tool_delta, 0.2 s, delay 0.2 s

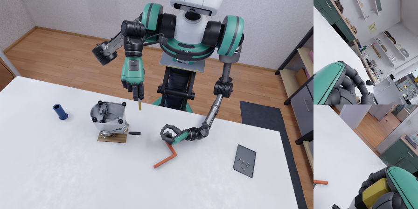R -42 491 422, 1 100 -6, 3 -6 -100, 26, tips 15 24 124, 24 65 125, 6 65 126, -10 43 56, -22 42 51. L 60 725 401, -87 -19 45, 46 3 89, 0, tips 18 -41 106, 19 -53 107, 7 -45 63, -11 -43 56, -22 -42 51. Base. Camera 851, 4 80 60, 100 -5 0

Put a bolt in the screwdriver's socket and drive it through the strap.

R588523510498500491485t503528491i497485494m500488495r500500500l500500500 L500501499500500500500t501494497i501505498m500500501r500500500l500500500 B500500500
